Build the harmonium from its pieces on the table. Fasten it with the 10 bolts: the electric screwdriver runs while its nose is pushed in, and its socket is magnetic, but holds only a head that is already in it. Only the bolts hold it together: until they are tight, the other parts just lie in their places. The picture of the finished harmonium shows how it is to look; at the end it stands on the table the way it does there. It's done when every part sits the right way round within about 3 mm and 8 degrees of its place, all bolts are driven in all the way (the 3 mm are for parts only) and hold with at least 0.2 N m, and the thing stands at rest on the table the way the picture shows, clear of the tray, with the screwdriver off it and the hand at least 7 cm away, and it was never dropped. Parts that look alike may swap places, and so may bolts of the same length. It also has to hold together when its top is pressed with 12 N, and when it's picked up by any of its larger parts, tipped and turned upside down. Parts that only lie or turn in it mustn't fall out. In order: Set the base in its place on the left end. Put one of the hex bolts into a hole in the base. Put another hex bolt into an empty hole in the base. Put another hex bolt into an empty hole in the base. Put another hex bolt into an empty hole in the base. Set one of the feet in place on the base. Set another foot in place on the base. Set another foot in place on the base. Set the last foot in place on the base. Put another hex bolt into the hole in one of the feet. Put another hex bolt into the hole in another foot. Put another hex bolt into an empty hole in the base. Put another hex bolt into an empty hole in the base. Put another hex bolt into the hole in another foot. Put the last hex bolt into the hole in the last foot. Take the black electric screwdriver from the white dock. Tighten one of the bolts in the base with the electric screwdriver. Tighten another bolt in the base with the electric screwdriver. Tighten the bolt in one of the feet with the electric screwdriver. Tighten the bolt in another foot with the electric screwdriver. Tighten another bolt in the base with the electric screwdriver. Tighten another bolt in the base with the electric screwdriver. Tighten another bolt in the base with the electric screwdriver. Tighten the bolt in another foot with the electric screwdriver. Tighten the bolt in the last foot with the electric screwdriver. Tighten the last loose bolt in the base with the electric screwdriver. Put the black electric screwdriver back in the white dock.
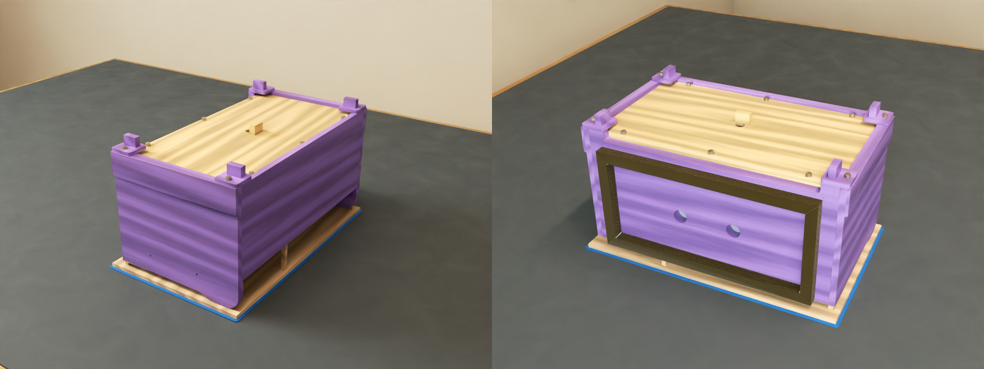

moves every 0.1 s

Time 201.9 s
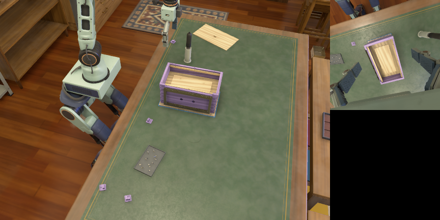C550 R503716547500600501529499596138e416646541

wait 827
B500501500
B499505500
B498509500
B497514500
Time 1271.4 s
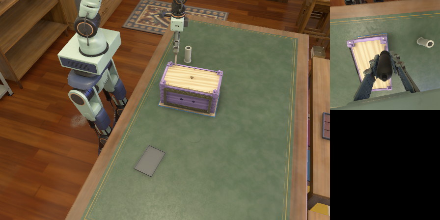C550 R511736556498600500510501599030e446612544

hold
hold
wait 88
R500503500
R500501500
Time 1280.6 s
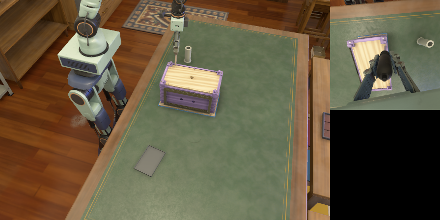C550 R511736556498600500510501599030e445612544

R501497502
R502493504
R504491512501499499500
R508487522502498499500
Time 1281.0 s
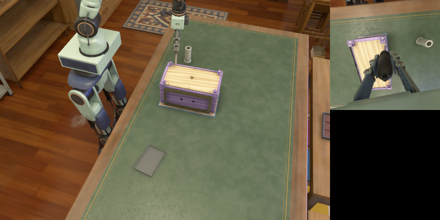C550 R512734558498600499510501600030e445611544

R511490530501497499500
R514495535500496500500
R516498540500496500500
R516499542500497500500
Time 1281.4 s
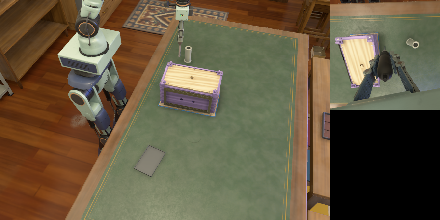C550 R517731570498600500505500600030e449614549

R515500542500496500500
R514503542501496499500
R514505542501496499500
R515506542500496500500
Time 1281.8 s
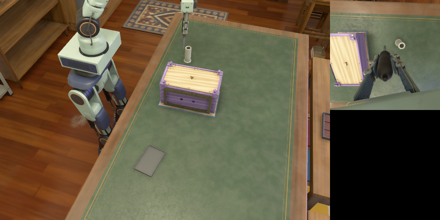C550 R524732591498600499499501600030e458620556

R516509540500496500500
R515513537501497499500
R513516530501497499500
R509518521
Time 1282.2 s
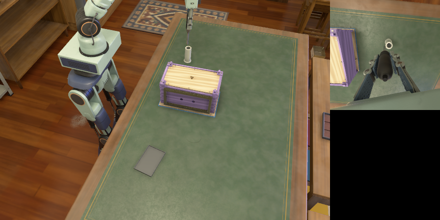C550 R531738607498600499493501600030e467629565

R506517512501499499500
R502511505501499499500
R500504501
R500501500
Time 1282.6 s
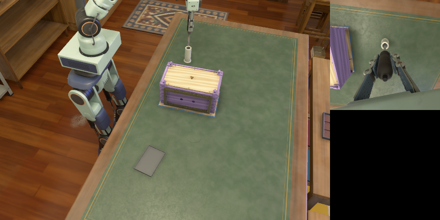C550 R532743611499600500492500600030e470632567

hold
hold
hold
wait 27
R500501500
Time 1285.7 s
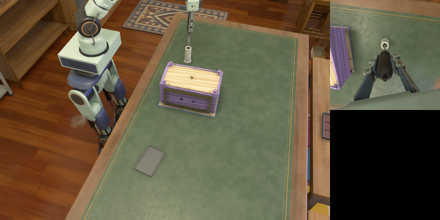C550 R532743611499600500492500600030e470632567

R500504499
R500510499
R499515499501500500500
R499520500
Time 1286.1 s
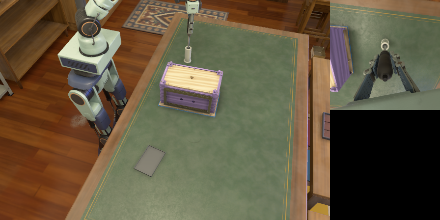C550 R532748611498600500492500600030e471634567

R500524501
R500527501
R500528501
R500527501
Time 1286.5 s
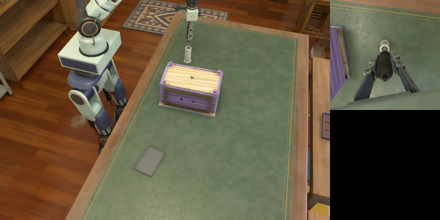C550 R532760611498600500492499600030e475639569

R500524500
R500520499
R500516499
R500511500
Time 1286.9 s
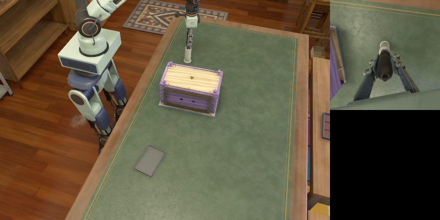C550 R532770611498600501492499600030e478644571

R500508500
R500505500
R500502500
hold
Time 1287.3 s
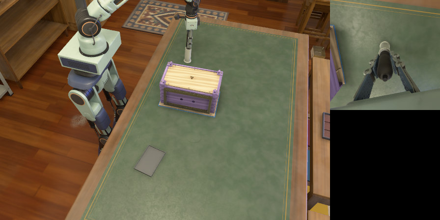C550 R532772611499600500492499600030e479646571

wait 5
R499500501500500500524
hold
hold
R500501499
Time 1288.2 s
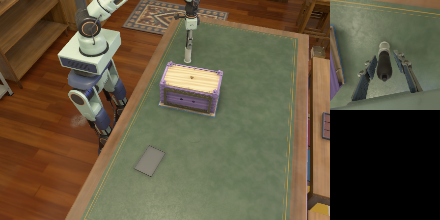C550 R532772611499600500492499600055e479646572

hold
R500497499
R500491499
R500483499
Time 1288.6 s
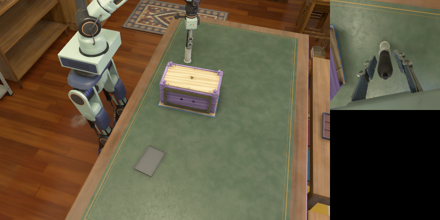C550 R532771611499600500492499600054e478645571

R500476499e494486492
R500468500
R501461500500500500500
R500461501
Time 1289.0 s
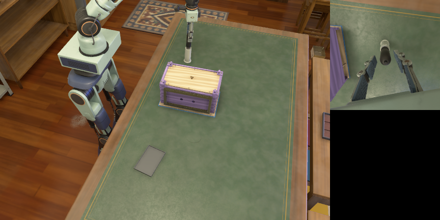C550 R532757611499600501492499600054e474637568

R500467500
R500477500
R500485500
R500493500
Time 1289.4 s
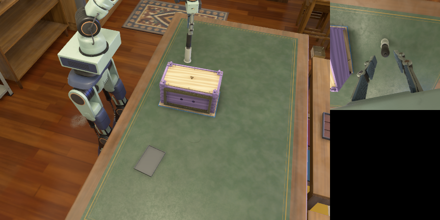C550 R532746610499600501492499600054e471633566

hold
hold
R500500500
hold
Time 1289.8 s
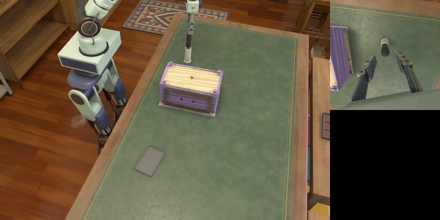C550 R532745611499600501492499600054e471633566

hold
hold
hold
hold
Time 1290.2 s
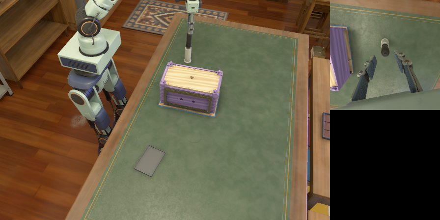C550 R532745611499600501492499600054e471633566

done
